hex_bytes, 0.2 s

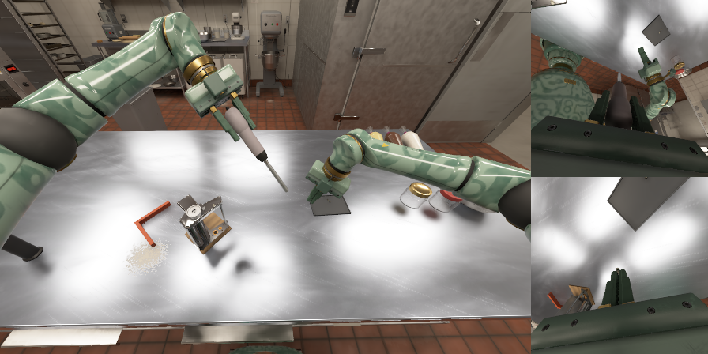R 150 448 360, -29 96 3, 83 27 -50, 2. L -51 203 358, 58 72 -37, 76 -32 56, 35. Base. Head 0 44. Camera 588, 0 70 72, 100 0 0

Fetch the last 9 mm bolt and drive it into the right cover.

7877F17B884E7F1650FFF80881487D7EA7DF808C5C800800800800800
